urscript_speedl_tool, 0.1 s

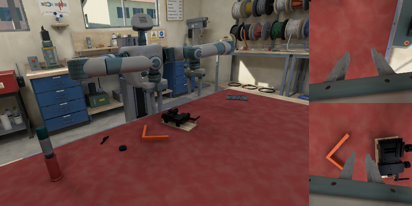R -11 375 885, 1 100 0, 83 0 55, 28. L 244 372 1142, 0 100 0, -75 0 66, 62. Base. Camera 481, -2 35 94, 100 7 0

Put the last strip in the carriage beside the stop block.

speedl(in_tool([0.024, -0.211, -0.003, 0.04, 0.06, 0.60]), a=5) # right
rq_move(199) # right
speedl(in_tool([0.000, 0.000, 0.000, 0.00, 0.00, 0.00]), a=5) # left
rq_move(132) # left
set_base([0.000, 0.000, 0.00])
